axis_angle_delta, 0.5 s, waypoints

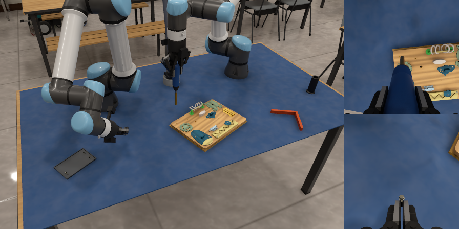R 410 -407 81, -41 57 -71, 58 77 28, 2. L 361 -135 306, 0 0 -100, -23 97 0, 32. Camera 1337 -579 925, -71 31 -63, 40 92 1

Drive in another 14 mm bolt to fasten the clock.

right position: -1.7 7.9 0.1; rotation: 0.30 0.69 -0.66 21.7; gripper: 0.0
left position: -0.7 -6.4 0.0; rotation: -0.02 -0.02 -1.00 21.1; gripper: 0.0
